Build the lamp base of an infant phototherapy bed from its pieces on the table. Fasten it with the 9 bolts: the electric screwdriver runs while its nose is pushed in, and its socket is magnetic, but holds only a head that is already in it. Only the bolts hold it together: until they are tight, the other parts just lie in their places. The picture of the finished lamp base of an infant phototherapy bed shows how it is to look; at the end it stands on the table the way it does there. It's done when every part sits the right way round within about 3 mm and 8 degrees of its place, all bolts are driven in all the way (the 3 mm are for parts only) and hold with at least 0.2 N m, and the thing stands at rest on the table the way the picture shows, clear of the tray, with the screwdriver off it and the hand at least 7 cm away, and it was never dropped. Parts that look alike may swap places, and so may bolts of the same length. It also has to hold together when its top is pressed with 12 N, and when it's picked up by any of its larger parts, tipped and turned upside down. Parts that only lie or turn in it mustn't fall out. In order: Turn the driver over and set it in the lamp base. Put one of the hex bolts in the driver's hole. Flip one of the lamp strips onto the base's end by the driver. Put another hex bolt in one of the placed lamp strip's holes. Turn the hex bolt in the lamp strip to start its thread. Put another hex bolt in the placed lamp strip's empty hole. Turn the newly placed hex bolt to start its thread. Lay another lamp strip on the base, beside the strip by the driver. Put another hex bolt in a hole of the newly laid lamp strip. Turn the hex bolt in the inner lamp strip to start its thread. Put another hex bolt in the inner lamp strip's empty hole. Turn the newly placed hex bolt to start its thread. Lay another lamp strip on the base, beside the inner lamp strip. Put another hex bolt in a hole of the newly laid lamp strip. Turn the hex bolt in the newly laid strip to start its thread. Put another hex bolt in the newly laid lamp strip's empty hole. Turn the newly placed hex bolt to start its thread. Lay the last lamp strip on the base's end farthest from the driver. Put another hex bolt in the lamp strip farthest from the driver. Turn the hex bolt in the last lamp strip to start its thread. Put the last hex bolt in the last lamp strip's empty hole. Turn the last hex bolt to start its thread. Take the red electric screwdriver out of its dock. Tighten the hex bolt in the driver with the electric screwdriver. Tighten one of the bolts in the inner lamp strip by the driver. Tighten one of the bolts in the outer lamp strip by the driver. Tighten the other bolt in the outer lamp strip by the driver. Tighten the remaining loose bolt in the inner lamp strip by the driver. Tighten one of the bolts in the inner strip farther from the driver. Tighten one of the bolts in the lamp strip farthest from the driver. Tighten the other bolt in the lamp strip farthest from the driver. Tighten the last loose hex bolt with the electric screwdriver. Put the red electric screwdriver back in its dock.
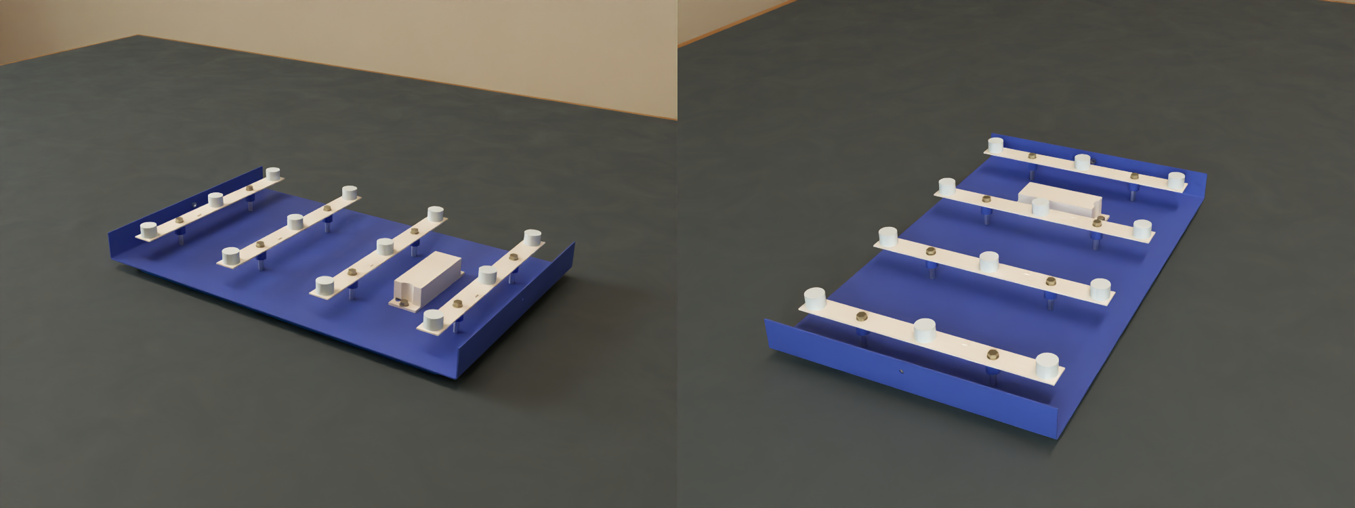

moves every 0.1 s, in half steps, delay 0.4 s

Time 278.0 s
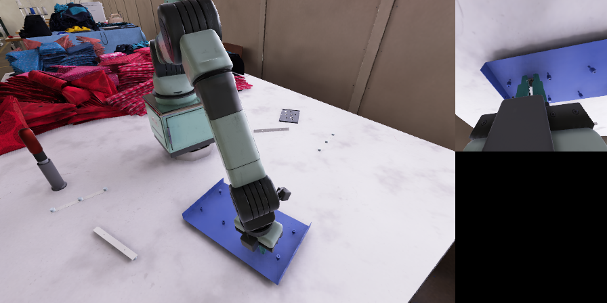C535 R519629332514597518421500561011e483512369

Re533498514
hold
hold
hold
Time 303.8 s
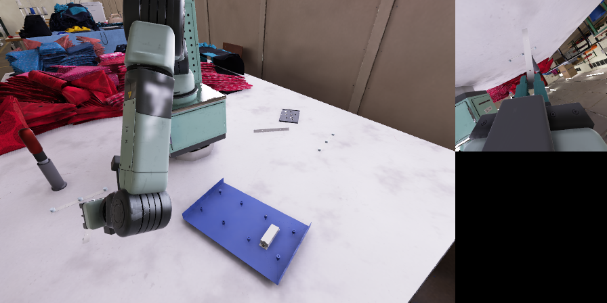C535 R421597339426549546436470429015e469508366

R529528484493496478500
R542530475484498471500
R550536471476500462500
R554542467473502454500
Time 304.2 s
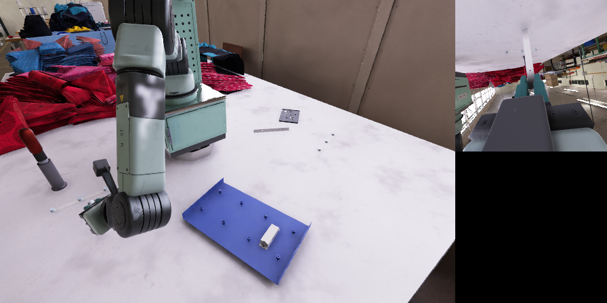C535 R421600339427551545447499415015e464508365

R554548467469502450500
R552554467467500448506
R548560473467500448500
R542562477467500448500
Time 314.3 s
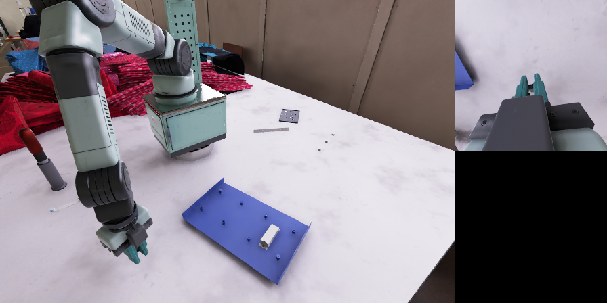C535 R445624325500600499447499415014e434499370

R595494492510560503500
R603500490510562505500
R601502488510564505500
R601504486510562507500
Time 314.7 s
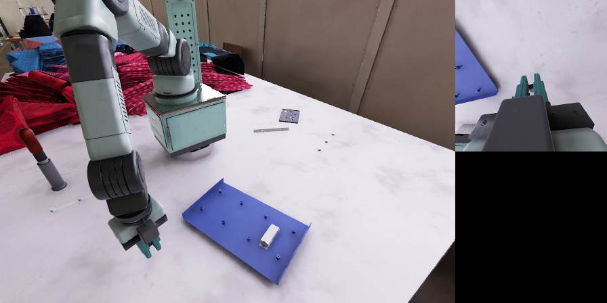C535 R456617324500600504427503432014e441495371

R603508486510564507500
R599508488509562509500
R603508490509564509500
R601512490509564511500
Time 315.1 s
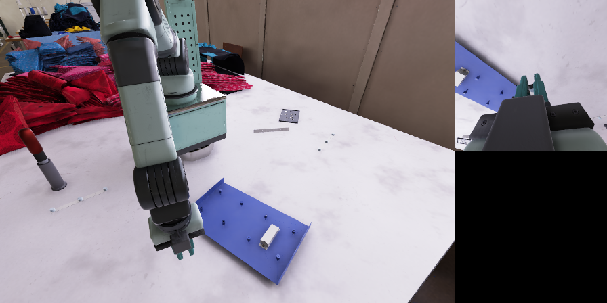C535 R479617321500599511403503476014e462500369

R599520490509562511500
R595526490509560511500
R583528489507552510500
R567532492505542508500
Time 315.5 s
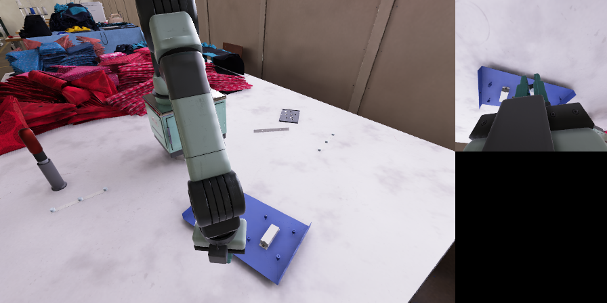C535 R497618319500598517401498515014e474507368

R548534495504530506500
R526530498502516504500
R510522499
R500512498
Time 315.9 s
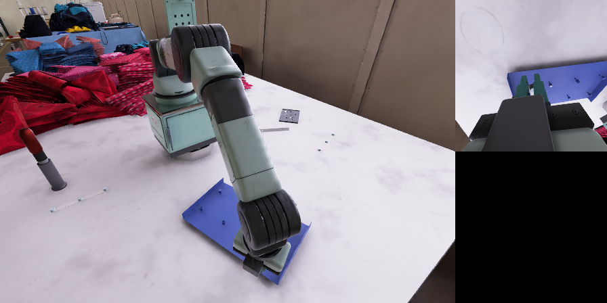C535 R516624317501597523415488552014e487522368

hold
hold
hold
hold
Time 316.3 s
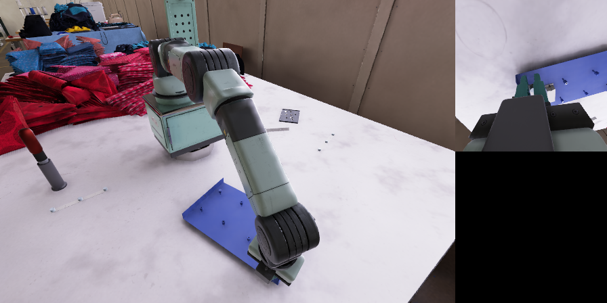C535 R521629317501597525422485560014e491533368

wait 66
R502502498
R502504498498500500500
hold
R500504500
R500504500
R500506500
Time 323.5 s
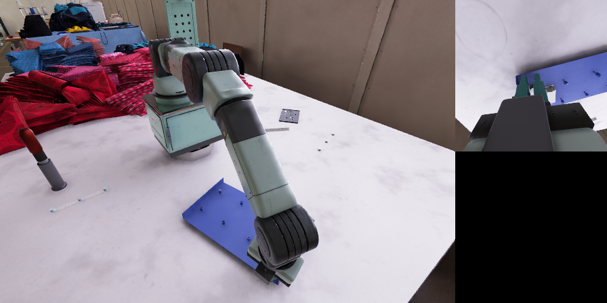C535 R521629317501597524421485560014e491533368

hold
R500502500
R500502500
R500504500
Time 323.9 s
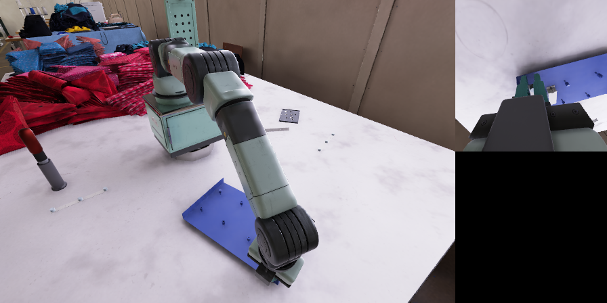C535 R521630317501597524421486560014e491534368

hold
R500500500
hold
hold
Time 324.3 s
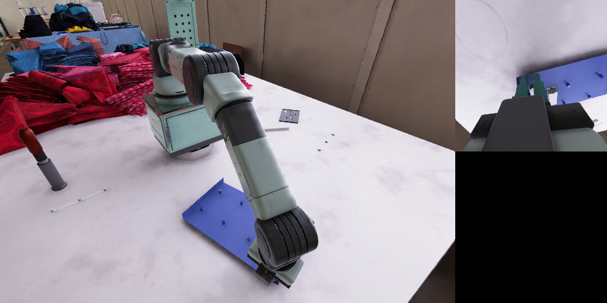C535 R521631317501597524421486560014e491534368

hold
hold
hold
hold
hold
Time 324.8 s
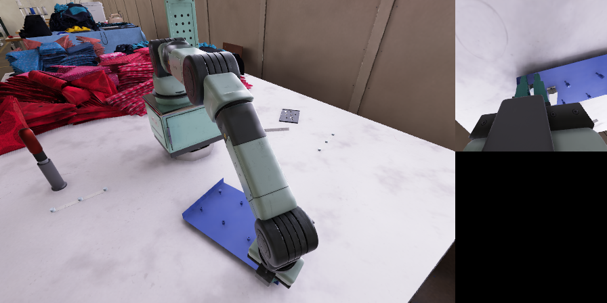C535 R521631317501597524421486560014e491534368

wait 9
R500500500500500500514
R500500500500500500506
hold
hold
hold
hold
hold
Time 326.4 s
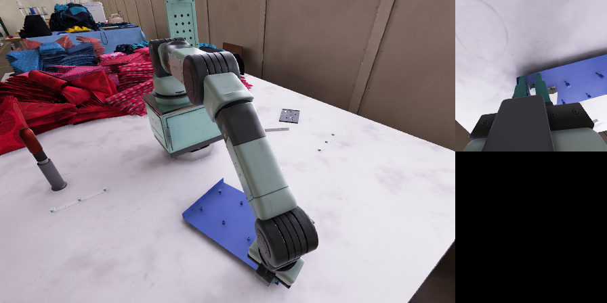C535 R521631317501597524421486560026e491534368

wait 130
R500496500
R500488498
R502474498
R504464502
R505458514500500504500
R508458535500500506500
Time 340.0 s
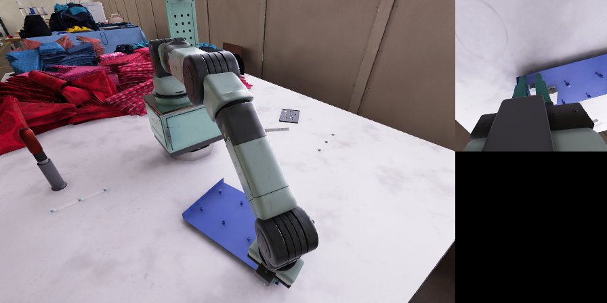C535 R521630317501597524421486560020e491534368

R512464559499498510500
R513474577499498512500
R518482593499498514500
R518488599499498516500
